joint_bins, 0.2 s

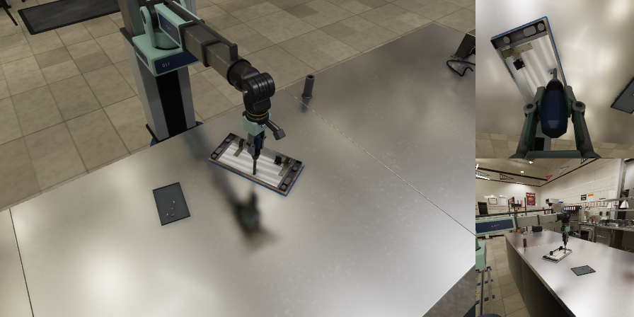R joints 3 95 144 144 0 -95 -14, 796 -41 914, 1 0 -100, 18 -98 0, 30. Torso joints 580. Base. Camera 1359 -471 1647, -56 36 -74, 55 84 -1

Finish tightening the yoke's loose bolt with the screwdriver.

128 129 128 128 128 127 128 2 128 128 128 128
